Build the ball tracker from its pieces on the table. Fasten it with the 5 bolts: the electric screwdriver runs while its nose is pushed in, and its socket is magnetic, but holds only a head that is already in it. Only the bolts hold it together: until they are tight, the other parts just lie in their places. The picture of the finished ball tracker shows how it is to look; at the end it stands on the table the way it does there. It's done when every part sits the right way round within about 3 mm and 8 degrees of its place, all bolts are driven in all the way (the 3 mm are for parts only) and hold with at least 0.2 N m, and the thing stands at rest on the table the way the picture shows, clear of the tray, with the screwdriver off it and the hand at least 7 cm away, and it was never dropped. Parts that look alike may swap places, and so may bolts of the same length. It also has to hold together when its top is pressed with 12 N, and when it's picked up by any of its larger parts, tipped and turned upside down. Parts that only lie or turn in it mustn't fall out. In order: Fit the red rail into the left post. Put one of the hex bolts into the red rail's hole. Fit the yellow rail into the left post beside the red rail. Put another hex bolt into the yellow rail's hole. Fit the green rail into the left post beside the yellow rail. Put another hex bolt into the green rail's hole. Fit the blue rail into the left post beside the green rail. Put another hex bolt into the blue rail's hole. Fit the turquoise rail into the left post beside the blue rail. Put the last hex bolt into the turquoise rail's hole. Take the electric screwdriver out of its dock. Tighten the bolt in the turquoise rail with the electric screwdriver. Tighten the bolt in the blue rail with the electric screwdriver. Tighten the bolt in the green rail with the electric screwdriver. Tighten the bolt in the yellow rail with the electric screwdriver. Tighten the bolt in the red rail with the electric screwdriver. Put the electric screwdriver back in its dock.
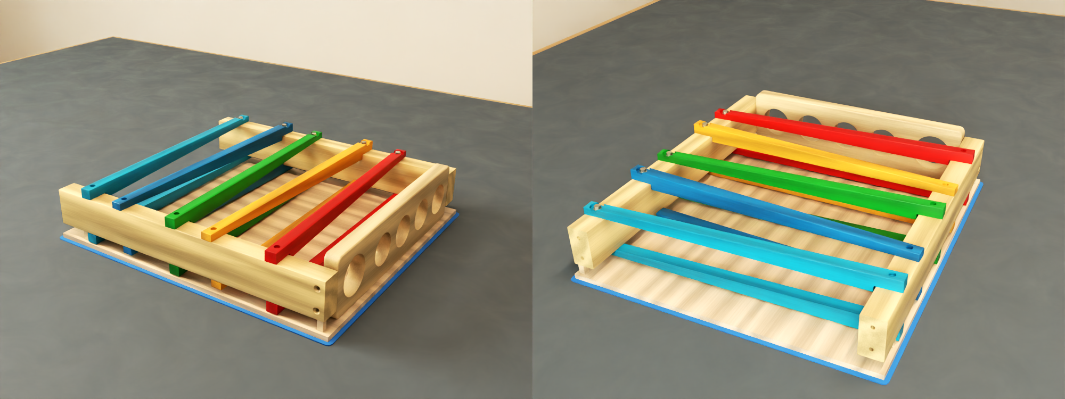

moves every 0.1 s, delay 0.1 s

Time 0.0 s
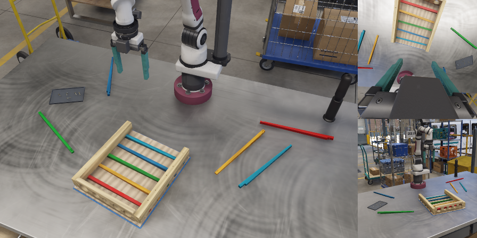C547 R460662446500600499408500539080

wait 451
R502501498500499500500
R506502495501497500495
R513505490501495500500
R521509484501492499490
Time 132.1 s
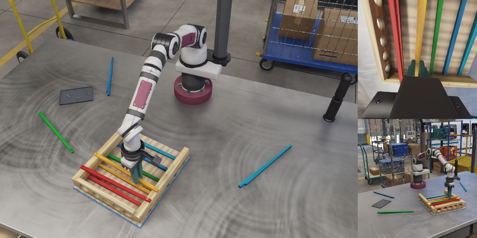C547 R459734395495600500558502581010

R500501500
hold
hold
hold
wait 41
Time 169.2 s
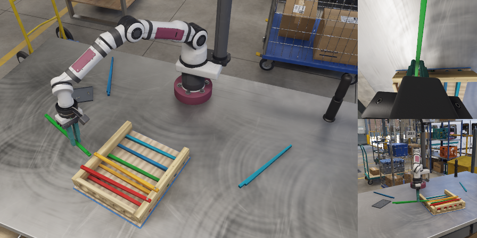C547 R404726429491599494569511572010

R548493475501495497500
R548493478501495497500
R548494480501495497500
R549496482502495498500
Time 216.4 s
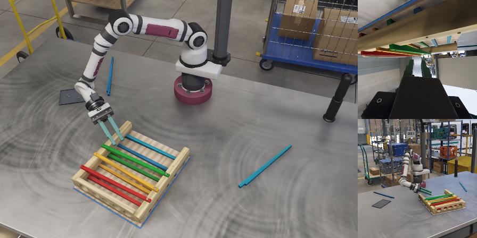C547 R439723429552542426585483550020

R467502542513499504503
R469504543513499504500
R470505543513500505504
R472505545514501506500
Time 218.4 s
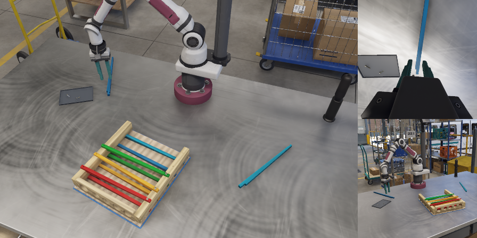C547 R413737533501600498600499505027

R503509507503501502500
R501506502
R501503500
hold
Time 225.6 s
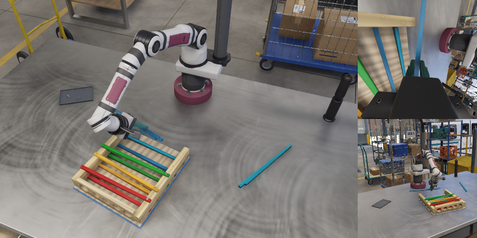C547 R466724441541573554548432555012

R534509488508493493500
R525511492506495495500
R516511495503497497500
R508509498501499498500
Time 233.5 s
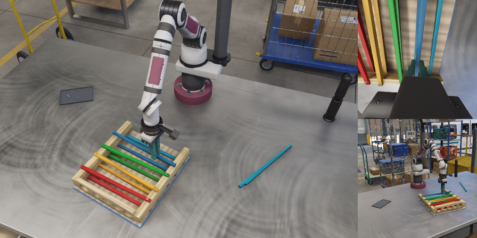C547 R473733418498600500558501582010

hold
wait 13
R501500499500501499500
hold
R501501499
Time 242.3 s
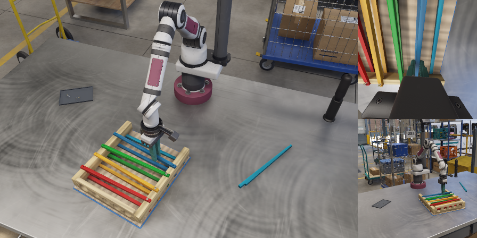C547 R474734417499600500558500581010

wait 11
R500500500
R500499500
hold
R501500500
hold
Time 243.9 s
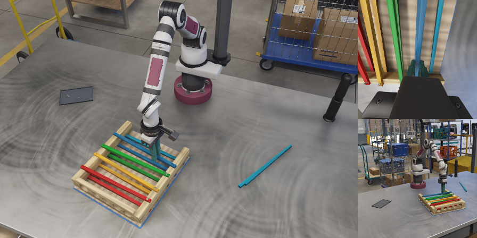C547 R474734417500600500558500581010

R501501500
hold
R500502500
R500501499499501499500
hold
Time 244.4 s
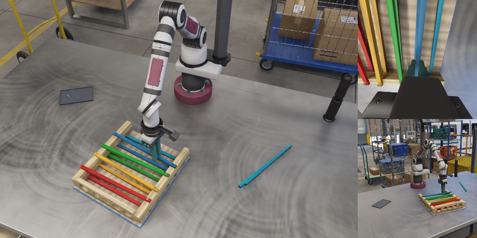C547 R474734418499600500558500581010

hold
R501501500
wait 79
R500501500
hold
R499501501
hold
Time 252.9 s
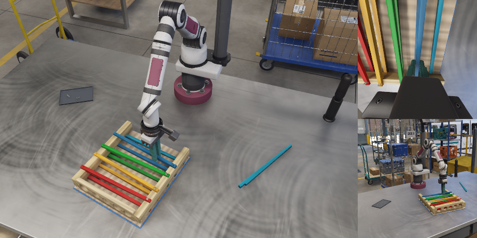C547 R474734418499600500559501581010

R500501500
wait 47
R499501500
hold
hold
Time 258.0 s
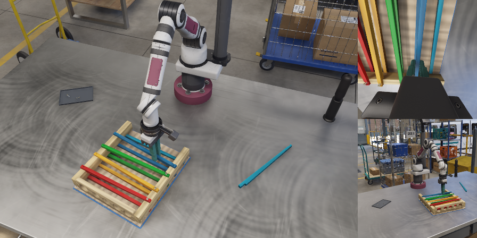C547 R474734418500600499559501581010

hold
hold
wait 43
R500500500500500501515
R500500500500500501509
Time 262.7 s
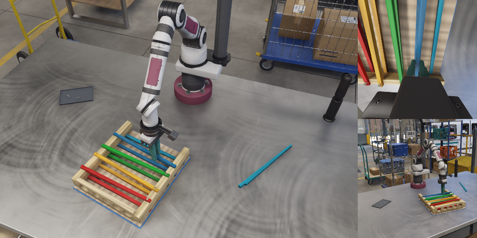C547 R474734418500600499559501581010

hold
hold
hold
hold
hold
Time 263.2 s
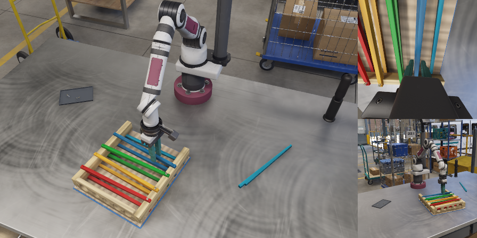C547 R474734418499600499559501581019

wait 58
R500498500
R500495500
R499490500
R497486500500499500500
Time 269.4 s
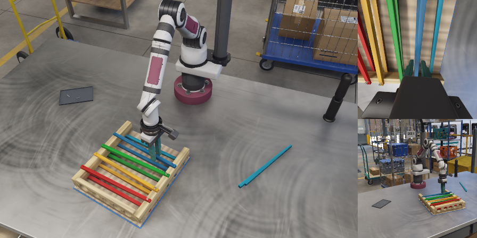C547 R474733418499600499559501581019

R492484501500495500500
R485483502500490500503
R474485504500483500500
R464488506500476501500
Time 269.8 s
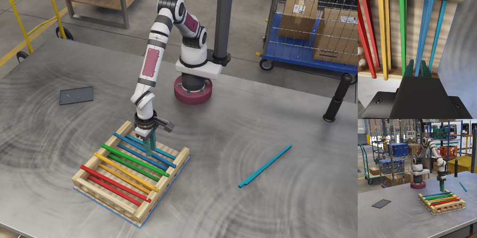C547 R468726418500600499549501587022

R456493509500471501496
R451496511500469501495
R450497514500468502500
R450499518500468502500
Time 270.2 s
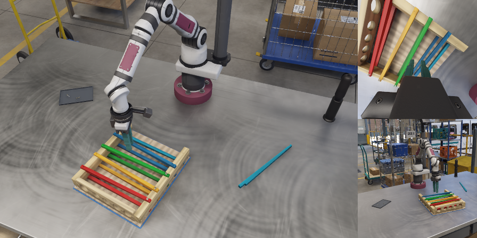C547 R449722423500600498507502600017

R451501520500468502500
R452503522501468502500
R453504524501469502500
R454504527500469501500
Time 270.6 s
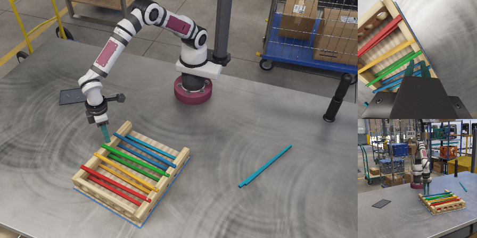C547 R428723433500600498460502591017

R456504529500469501500
R458504531500470502503
R459504533500471502500
R460505535500471502500
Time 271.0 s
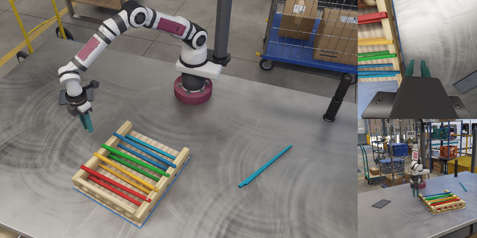C547 R409724447501600498423502564017

R462505537501471502495
R463504538501471502500
R466505540500471501500
R468506541500472501500
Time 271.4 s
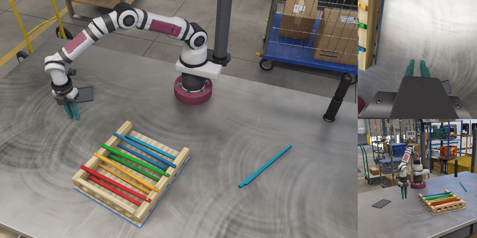C547 R393726464501600498403502524015

R469506542501472502500
R471508545501472502500
R474510546500473501500
R477512546500474501500
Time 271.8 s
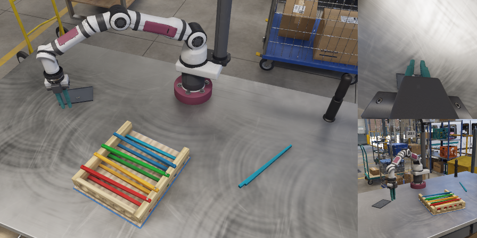C547 R381729483502600498402501482015

R479513546501474501500
R481514546501475501500
R483513544500477502500
R486512539500480502500
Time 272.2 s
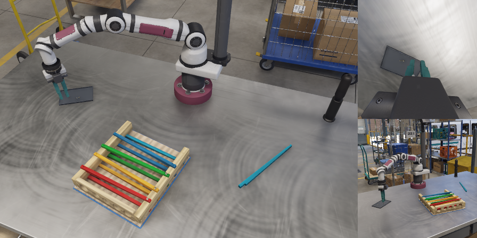C547 R373735504502600499416501446015

R489512532501483501500
R492513524501487501500
R495512516501492501500
R497510509501495501500
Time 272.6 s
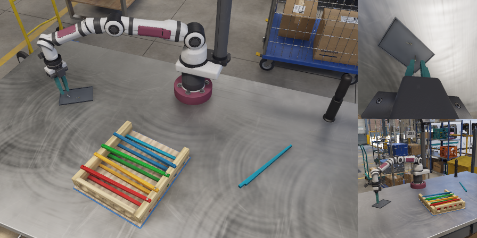C547 R369740517502600499430500428015

R499508504
R500505501
R500502500500500500500
hold
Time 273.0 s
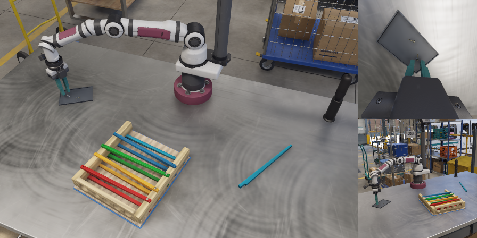C547 R368743518501600500433501426015

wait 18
R500501500500500500503
R500503501
R500505501500500500496
R500506501
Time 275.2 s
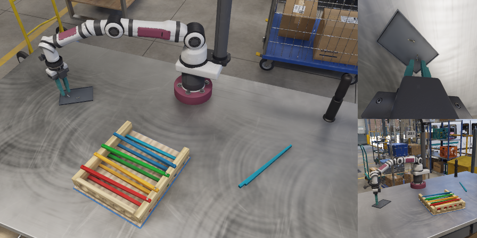C547 R368743518501600500433501426018

R500507501
R500506500
hold
R499501500500499500500
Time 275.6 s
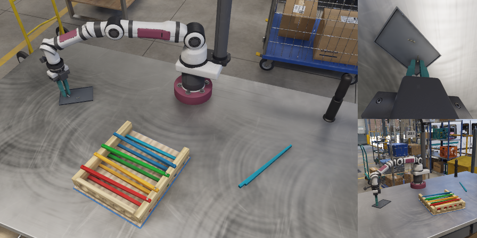C547 R368746519501600500433501426011

R499501500500499500489
R500501500
hold
hold
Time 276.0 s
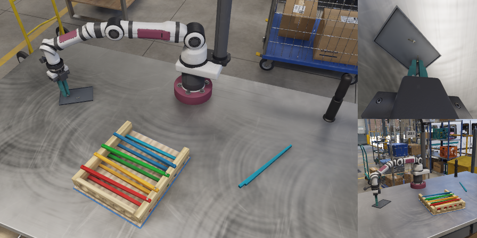C547 R368746519501600500433501425006

hold
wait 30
R501499500
R501497500500501499500
R504492496498503498500
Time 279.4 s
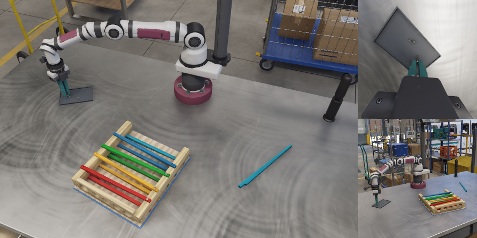C547 R369746518502600500433501426006

R510489490496505496500
R519486482494510492500
R528486475491514488500
R535486470490517484500
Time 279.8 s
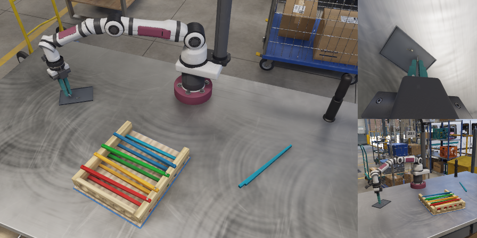C547 R374741513509599492425501434006

R540485467490520481500
R542485465491521479500
R543485465492522478500
R543485464494522476500
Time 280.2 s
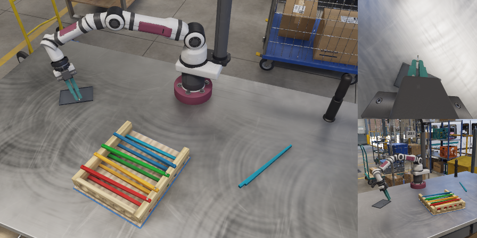C547 R391735498529592473411516458006

R543486464496521474500
R543488464498521474500
R542489464500521473500
R541489464502520472500
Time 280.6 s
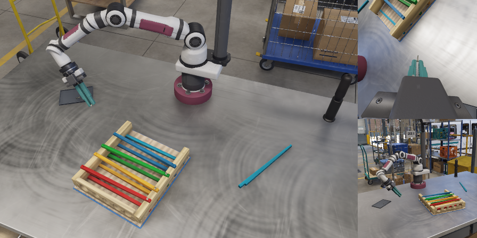C547 R409729482548576456413547487006

R540489463504519472500
R540489463505519471500
R541489464506519471500
R541489465508518471500
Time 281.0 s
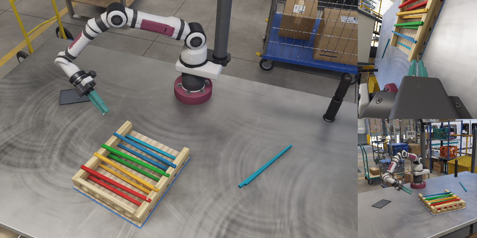C547 R427725465560556444439578514006

R541489466510517471500
R540490466510516471500
R538491465511515470500
R536493466512515470500
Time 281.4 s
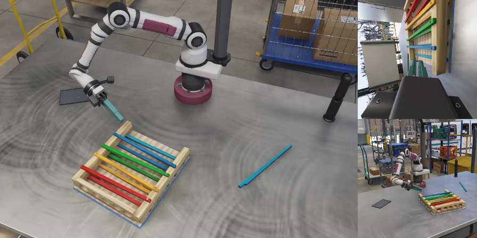C547 R444720450565538434483592537006

R535495467513515471500
R535496467514514471500
R536497468514514471500
R535498468515514472500
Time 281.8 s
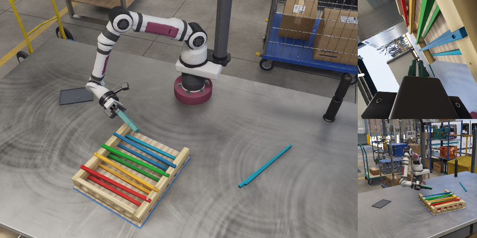C547 R459718434563523426532579552006

R533500469515513472500
R532501469515513472500
R532502470516513472500
R532504471515512473500
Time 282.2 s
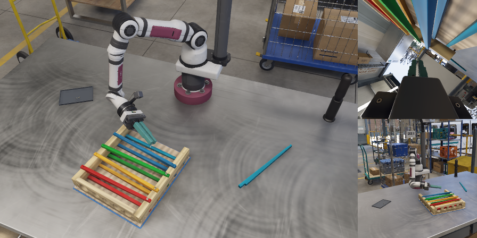C547 R474718420556516418570544556006

R531506473514512476500
R526508478512510480500
R520509483509508484500
R513509489506505490500
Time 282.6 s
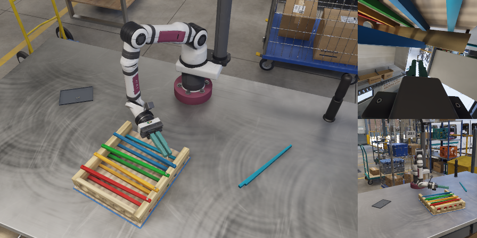C547 R486720409547514413587507549006

R508510495504502495500
R504508498
R501505500
hold
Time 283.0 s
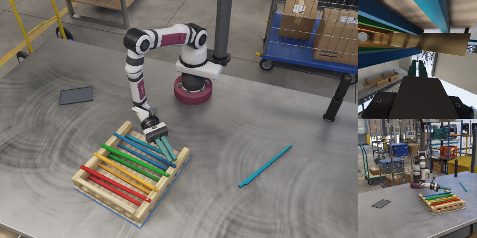C547 R489724407546515412589499546006

R500501500
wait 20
R500501501
R501502501
R501502500
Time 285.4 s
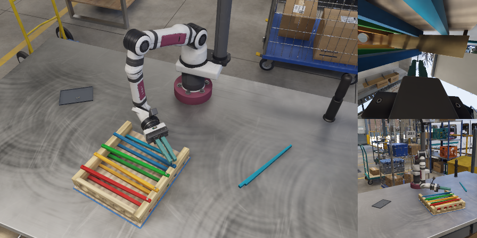C547 R489725407546515412589499546006

R500502499
hold
R500501500
R500502500
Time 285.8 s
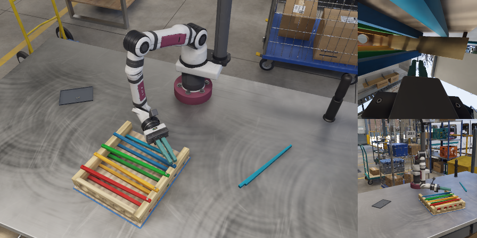C547 R489725407546515412589499546006

R500502500
R500502500
R500502500
R499502500
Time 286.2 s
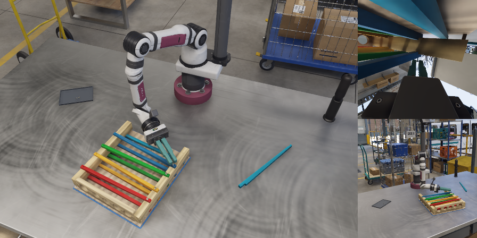C547 R489726407546515412589499546006

R499503501
R500503501
hold
R500501500
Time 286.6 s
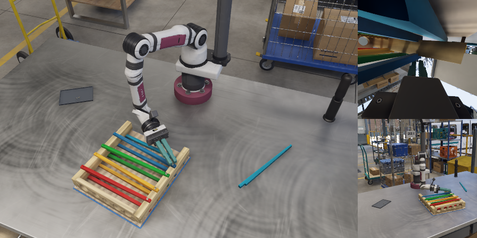C547 R489727407546515412589499546006

R500501500
hold
hold
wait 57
R500501500500500499514
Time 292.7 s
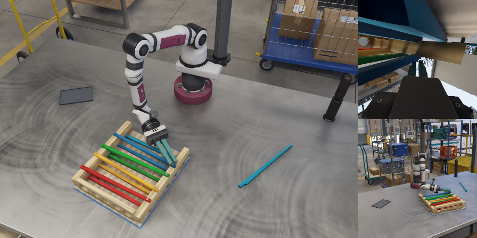C547 R489728407546515412589499546006

R500501500500500499508
R500501500500500500500
hold
R500499500
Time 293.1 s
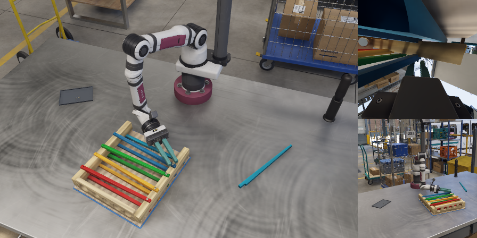C547 R489728407546514412589498546014

R501497500
R501494500500499500500
R503490499501497500500
R508487498502493500505
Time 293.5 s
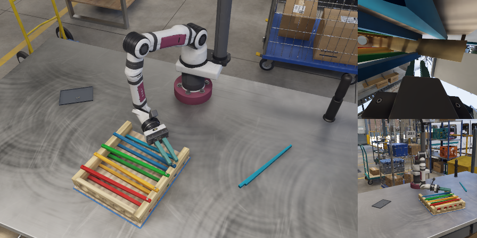C547 R489726407547515413588498547014

R515487497503487499500
R523488497505480498500
R530491496507473499500
R534494496508469501500
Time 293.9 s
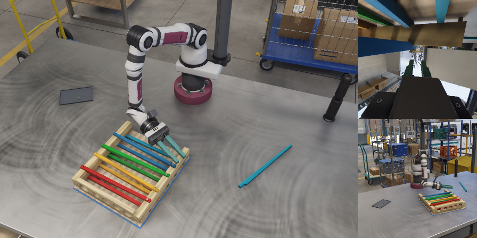C547 R497721405566519428574493566019

R537497497510468503500
R539499499511469505500
R540500500510470508505
R540502501509470511503
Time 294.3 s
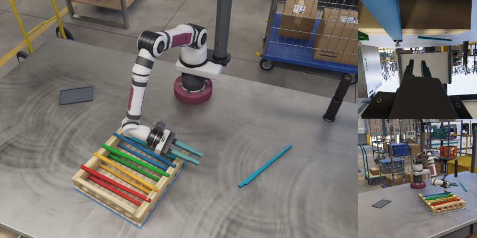C547 R514720404590532470536483592019

R541504502509471514500
R541506505507472516500
R541507507504473518500
R542507508502474520504
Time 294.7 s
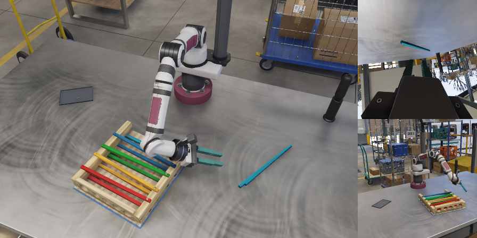C547 R532722405583553516498475597022

R543506510499476522500
R544506512495477522506
R544507514491478523500
R544509515488480522500
